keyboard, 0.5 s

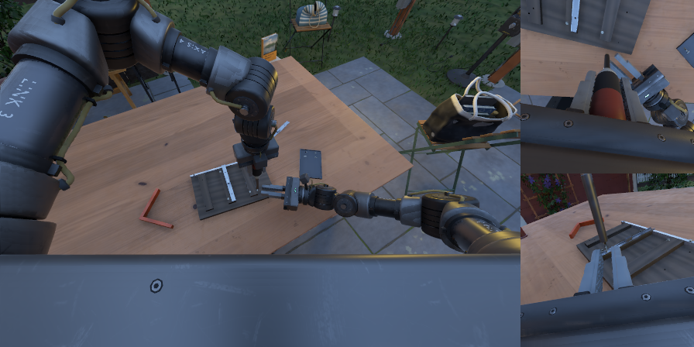R 17 655 307, -98 9 17, 17 0 99, 13. L -11 520 312, 0 100 0, 94 0 34, 32. Base. Head 0 60. Camera 750, 0 87 50, 100 0 0

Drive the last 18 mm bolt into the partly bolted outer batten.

R> d18 f2 w7 k12 e2 l3 L> a28 f3 w10 x21
